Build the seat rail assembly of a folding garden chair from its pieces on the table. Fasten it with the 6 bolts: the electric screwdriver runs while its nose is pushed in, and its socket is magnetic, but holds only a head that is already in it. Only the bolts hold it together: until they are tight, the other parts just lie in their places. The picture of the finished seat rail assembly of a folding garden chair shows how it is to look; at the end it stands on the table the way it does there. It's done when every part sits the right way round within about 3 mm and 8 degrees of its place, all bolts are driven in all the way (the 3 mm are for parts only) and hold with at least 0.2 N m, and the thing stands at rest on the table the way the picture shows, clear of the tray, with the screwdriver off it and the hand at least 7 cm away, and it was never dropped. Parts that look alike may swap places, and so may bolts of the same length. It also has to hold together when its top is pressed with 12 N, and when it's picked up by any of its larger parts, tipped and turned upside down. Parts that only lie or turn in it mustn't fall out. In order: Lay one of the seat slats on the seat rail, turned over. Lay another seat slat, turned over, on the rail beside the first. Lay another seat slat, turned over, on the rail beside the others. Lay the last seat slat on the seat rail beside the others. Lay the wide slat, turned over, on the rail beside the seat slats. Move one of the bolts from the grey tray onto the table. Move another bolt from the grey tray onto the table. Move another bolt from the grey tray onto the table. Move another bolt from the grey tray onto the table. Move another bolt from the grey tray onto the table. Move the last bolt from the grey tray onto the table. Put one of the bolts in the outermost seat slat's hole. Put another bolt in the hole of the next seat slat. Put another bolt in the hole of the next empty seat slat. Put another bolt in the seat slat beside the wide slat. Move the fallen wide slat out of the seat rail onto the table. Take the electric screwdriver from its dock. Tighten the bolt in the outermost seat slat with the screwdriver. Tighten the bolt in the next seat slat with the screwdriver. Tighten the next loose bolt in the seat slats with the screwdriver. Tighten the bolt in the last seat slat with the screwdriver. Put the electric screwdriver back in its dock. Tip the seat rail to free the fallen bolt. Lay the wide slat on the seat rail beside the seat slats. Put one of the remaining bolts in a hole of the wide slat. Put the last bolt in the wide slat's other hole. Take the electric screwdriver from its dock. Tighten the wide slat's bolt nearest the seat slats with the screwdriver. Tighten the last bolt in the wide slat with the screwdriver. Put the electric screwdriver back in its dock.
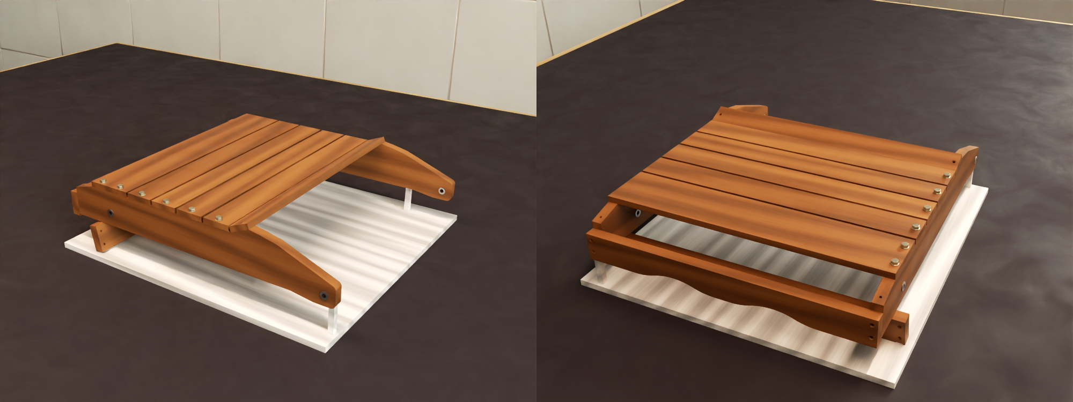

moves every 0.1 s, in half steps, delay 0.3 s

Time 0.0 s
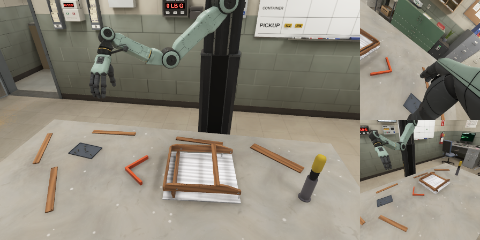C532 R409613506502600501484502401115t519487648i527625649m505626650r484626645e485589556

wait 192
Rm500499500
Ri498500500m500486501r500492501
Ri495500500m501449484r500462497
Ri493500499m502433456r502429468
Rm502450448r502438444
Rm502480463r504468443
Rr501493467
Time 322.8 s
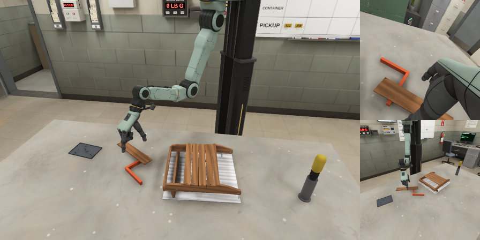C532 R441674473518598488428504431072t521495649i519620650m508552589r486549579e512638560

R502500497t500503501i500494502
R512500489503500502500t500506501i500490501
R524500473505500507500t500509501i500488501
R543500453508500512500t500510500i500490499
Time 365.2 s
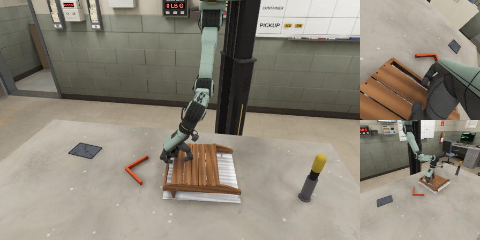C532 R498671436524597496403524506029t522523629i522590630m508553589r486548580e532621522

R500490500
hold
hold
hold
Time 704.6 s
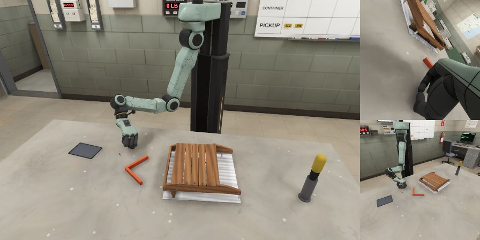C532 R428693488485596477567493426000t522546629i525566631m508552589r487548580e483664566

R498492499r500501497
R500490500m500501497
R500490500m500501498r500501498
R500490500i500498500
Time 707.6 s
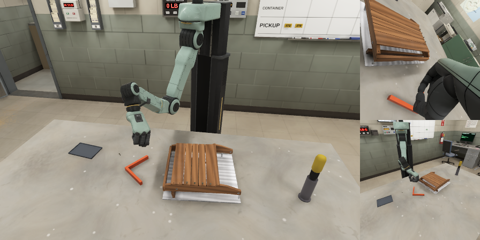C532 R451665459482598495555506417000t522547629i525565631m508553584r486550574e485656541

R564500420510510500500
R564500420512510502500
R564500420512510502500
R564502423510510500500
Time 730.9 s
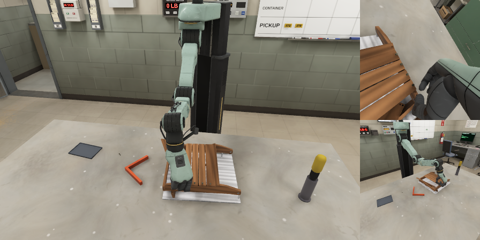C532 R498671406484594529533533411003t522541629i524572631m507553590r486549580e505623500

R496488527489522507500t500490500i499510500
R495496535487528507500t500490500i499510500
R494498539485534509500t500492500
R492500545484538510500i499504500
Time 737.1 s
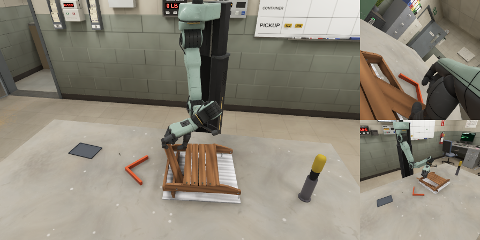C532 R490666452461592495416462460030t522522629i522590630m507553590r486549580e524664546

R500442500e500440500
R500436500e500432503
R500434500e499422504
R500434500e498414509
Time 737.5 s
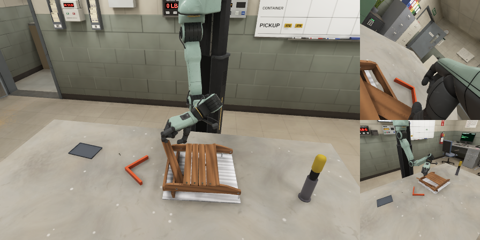C532 R490656452461592495416462460030t522522629i522590630m507553590r486549580e524655546

R500436500e497410513
R500442500e496406517
R500450500e497408520
R500458500e497412523
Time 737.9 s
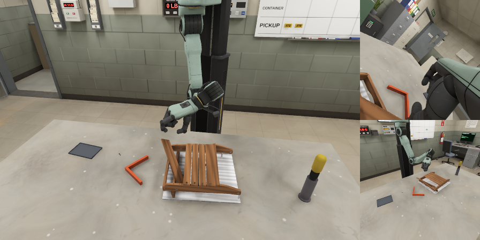C532 R490643452461592495416462460030t522522629i522590630m507553590r486549580e525644544

R500468500e496422525
R500482500e497436523
Re497454520
Re499472514
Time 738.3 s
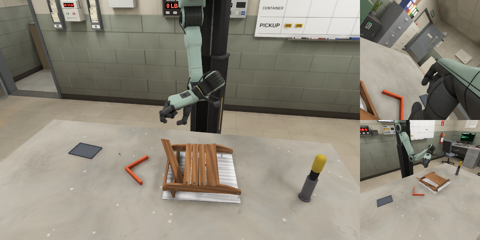C532 R490631452461592495416462460030t522522629i522590630m507553590r486549580e525634543

hold
hold
R500498500
hold
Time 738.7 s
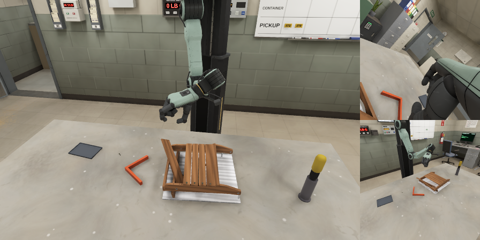C532 R490629452461592495416462460030t522522629i522590630m507553590r486549580e524626546

Rt500499502i500502503
Rt500493511i498510513
Rt500481518i497523518
Rt501471515i499529512
Rt498473507i500517505
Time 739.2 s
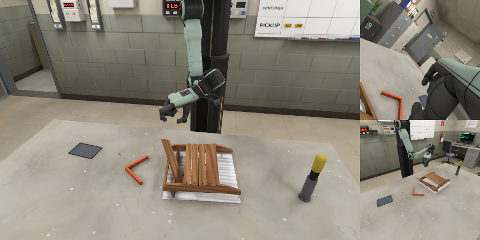C532 R490629452461592495416462460031t522522629i522591631m507553590r486549580e524626546

Ri501506501
Rt497494499i500503499
hold
hold
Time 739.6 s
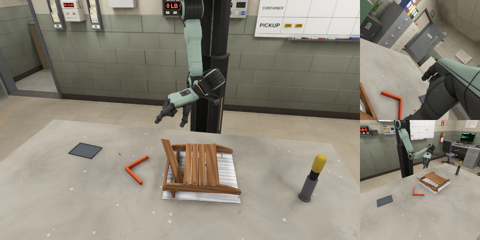C532 R490629452461592495416462460075t522493648i519622649m507553590r486549580e524626546

R500500503t500506501i500499500
R498508512497500500500t500510501i500497500
R496518525496498502500t500512501i500495500
R491532544493496502500t500511500i500495498
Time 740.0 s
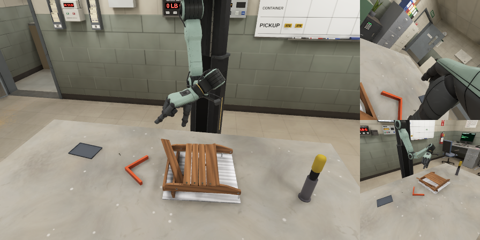C532 R490629452461592495416462460080t519487647i520620650m507553590r486549580e524626546

R485544560489494501500t500510500i500498498
R485552570488494503500t500510500i500499498
R487554571488494503500t500505500i500497499
R488556560490494503500t500505500i500493500
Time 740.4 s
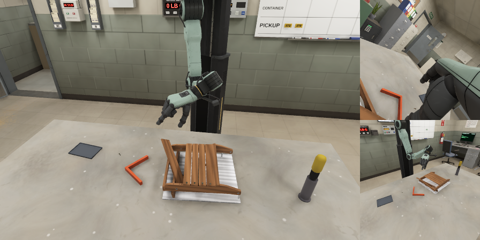C532 R488634459460591490418460460060t520502649i520609652m507553590r486549580e523629554

R491558547493494502500t500504500i500490500
R495556529494496501500t500504500i500495500
R496552515t500503500i500496500
R498548506499500502500t500508500i500493500m500500499r500500499
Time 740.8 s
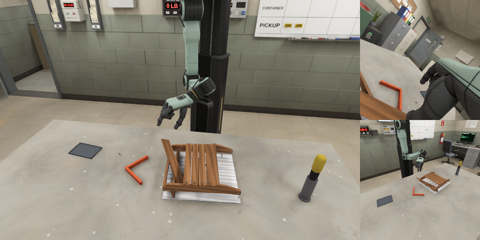C532 R485646473459589480420455460049t520510649i520604650m507553590r486549580e519634578

R500544500t500517499i501483499m501500496r500500496
R500534500t500499500i500501500m501500500r500499500
R500522500m500500502r500500501
R500512500i499509500r500500502
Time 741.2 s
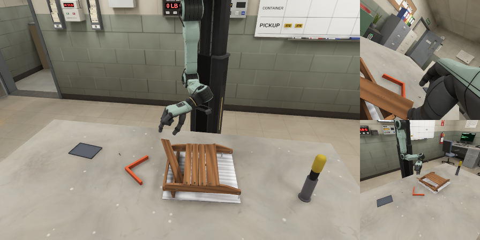C532 R485658476459588478421453460038t520517649i520595650m507553589r486549579e517635587

hold
hold
hold
hold
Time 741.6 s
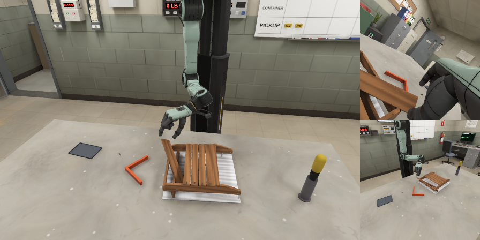C532 R485662476459588478421453460042t520514649i519598650m508553590r486548579e517635588

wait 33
R499510502
R497522500
R496528499500498500500
R496526499
R494522498
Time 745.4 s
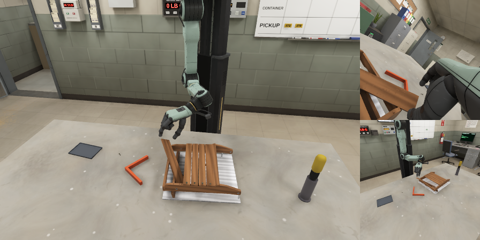C532 R484664476459588478421453460042t520514649i519598650m508553590r486548579e517635588

R494516495
R495512496
R494510498
R496506499
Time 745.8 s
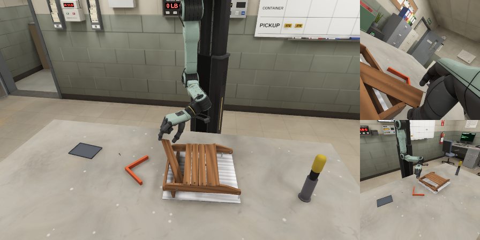C532 R483669475459588478422453459042t520514649i519598650m508553590r486548579e517635588

R500502500
hold
hold
hold
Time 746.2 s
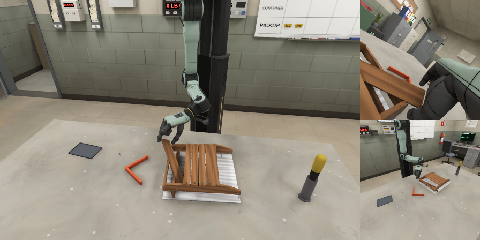C532 R482671475459588477422453459042t520514649i519598650m508553590r486548579e517635588

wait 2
Rt500502500i500499500
Rt500505500i500495500
Rt500506500
Ri500495500
Rt500504500i500495500
Rt500504500i500495500
Ri500495500
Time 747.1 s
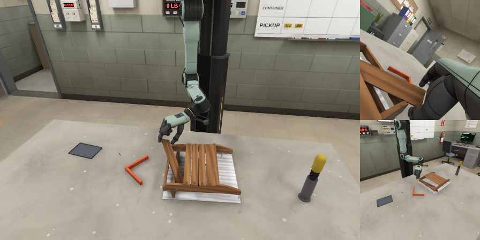C532 R482671475459588477422453459036t520518649i519594650m508553590r486548579e517635588

Rt500504500i500495500
Rt500504500i500495500
Rt500504500i500501500
Ri500496499m500500499
Rt500507499i501492499m500500496r500500497
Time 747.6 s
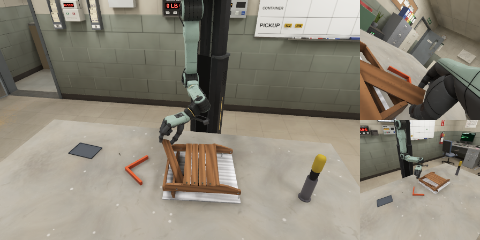C532 R482671475459588477422453459028t520523649i520588650m508553590r486548579e517635588

Rt500509498i501489498r500500496
Ri501491499m500500496
Rt500506499i501491499m500500496r500500497
Rt500504500m500500496r500500497
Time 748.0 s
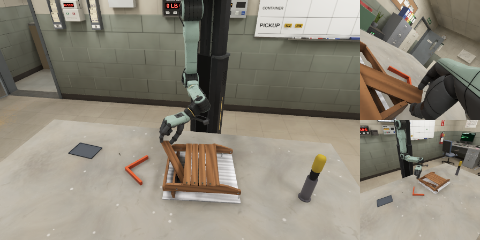C532 R482671475459588477422453459022t520527649i520583649m508553588r486548579e517635588

Rt500504500i500496500m500500496r500500497
Rt500505499i500496499m500500496r500501497
Rt500505499i500495499m500500496r500501497
Ri500496499m500500497r500501497
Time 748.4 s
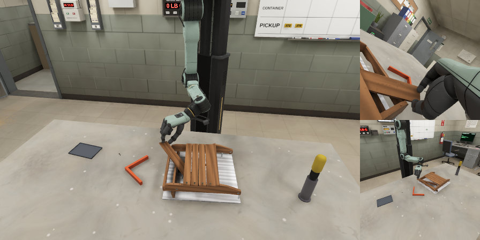C532 R482671475459588477422453459008t520536647i521574649m508553583r487548574e517635588

Rt500503500m500501497r500501497
Ri500498500r500501498
Rt500502500r500502498
Rt500502500i500498500
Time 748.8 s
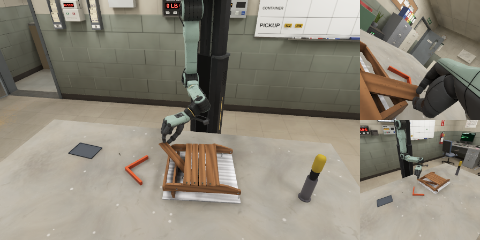C532 R482671475459588477422453459001t520541646i522569648m508553578r486549571e517635588

Rt500503500i500498500
Ri500498500
Rt500502500i500498500
Rt500502500i500497500
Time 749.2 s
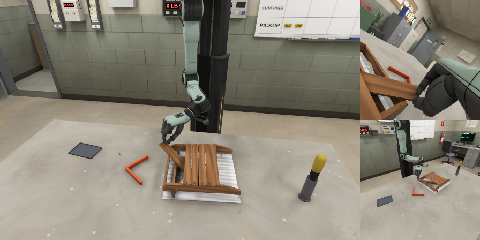C532 R482671475459588477422453459000t520544646i522567648m508554576r486552567e517635588

Rt500502500
Rt500503499i501497499
Rt500503499i501497499
hold
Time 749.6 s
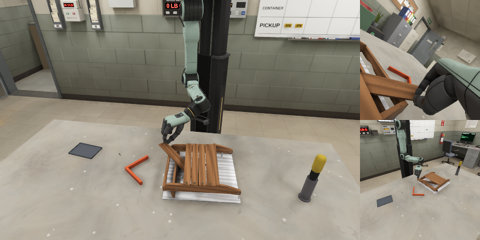C532 R482671475459588477422453459000t520547647i522564648m508554576r486552567e517635588

Rt500502500i500498500
hold
hold
Rt500503499i500497499
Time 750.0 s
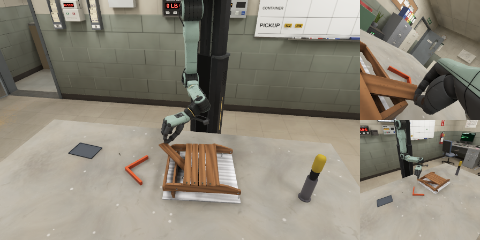C532 R482671475459588477422453459000t520548646i523562648m508554576r486552567e517635588

hold
hold
hold
hold
